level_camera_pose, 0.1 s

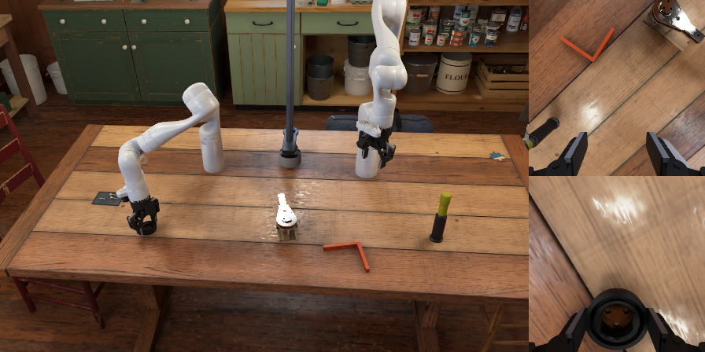R -489 1264 1387, 2 100 -1, 56 0 83, 66. L 336 1009 1413, -5 100 3, -65 -6 76, 67. Camera 2060, -2 60 80, 100 4 0
R378816597502600499556500583066 L584752603495600503435494576067

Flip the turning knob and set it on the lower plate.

R383811597511599493551500586058 L574752603485598510422482561067
